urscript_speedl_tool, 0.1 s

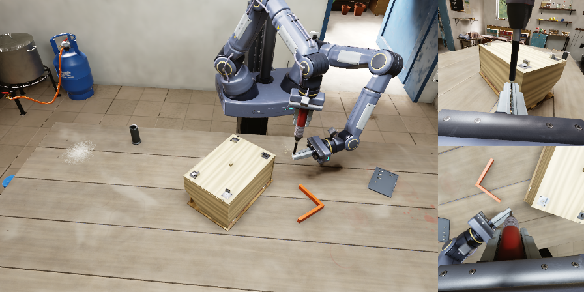R 300 702 906, 0 100 1, -97 0 26, 32. L 311 875 909, -95 16 -26, -26 0 97, 2. Base. Camera 1033, 1 67 74, 100 -1 0

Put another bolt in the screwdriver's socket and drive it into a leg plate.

speedl(in_tool([0.001, 0.002, 0.016, 0.00, 0.00, 0.00]), a=5) # right
rq_move(205) # right
speedl(in_tool([0.000, 0.000, 0.000, 0.00, 0.00, 0.00]), a=5) # left
rq_move(255) # left
set_base([0.000, 0.000, 0.00])
